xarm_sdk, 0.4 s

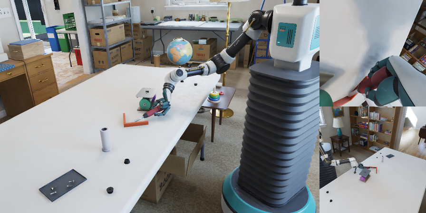R 562 -423 46, 94 -12 -31, -8 81 -58, 23, tips 17 31 123, 23 68 125, 6 69 124, -10 43 56, -22 42 51. Base. Camera 1282 653 682, -52 -74 -43, -81 59 -4
arm.set_servo_cartesian([562.1, -422.8, 46.1, -118.0, 49.0, -119.4])
arm.set_gripper_position(201)
arm.move_thumb(16.6, 30.7, 123.3)
arm.move_index(23.4, 68.0, 125.5)
arm.move_middle(5.7, 68.9, 124.2)
arm.move_ring(-10.2, 43.1, 56.2)
arm.move_little(-21.7, 41.8, 51.1)
base.move(0.0, 0.0, 0.0)

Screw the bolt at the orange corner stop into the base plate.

arm.set_servo_cartesian([566.2, -418.8, 46.3, -117.9, 49.1, -119.3])
arm.set_gripper_position(70)
arm.move_thumb(14.9, 46.7, 118.2)
arm.move_index(22.7, 61.2, 123.9)
arm.move_middle(6.2, 56.2, 119.5)
arm.move_ring(-10.4, 43.4, 56.0)
arm.move_little(-21.1, 40.9, 51.4)
base.move(-0.1, -0.1, 0.0)
